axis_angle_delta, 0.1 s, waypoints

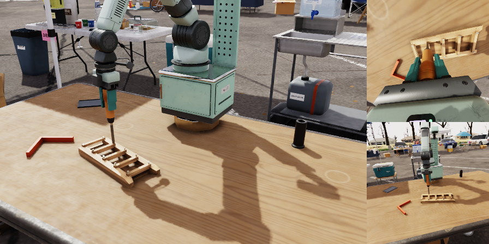R 394 -133 184, 2 0 -100, 27 96 1, 34. Camera 1232 675 616, -78 -47 -40, -52 86 0

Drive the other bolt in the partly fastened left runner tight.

position: -0.1 0.0 -0.4; rotation: -0.13 -0.99 -0.05 0.7; gripper: 0.0
